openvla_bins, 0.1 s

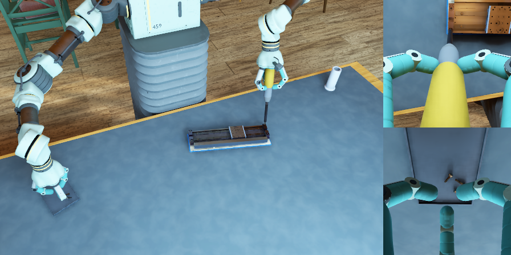R -441 213 1092, 0 68 73, 98 -15 13, 25, tips 0 -21 132, 18 10 133, -18 10 133. L 287 -147 1232, 7 86 51, -80 35 -48, 24, tips 0 21 132, 17 -9 132, -17 -10 132. Base. Camera 986, 0 -68 -73

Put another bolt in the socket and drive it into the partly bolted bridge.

128 128 128 128 128 128 45 128 128 128 128 128 128 128 128 128 127 129 129 128 128 128 17 128 128 128 128 128 128 128 128 128 128 128 128
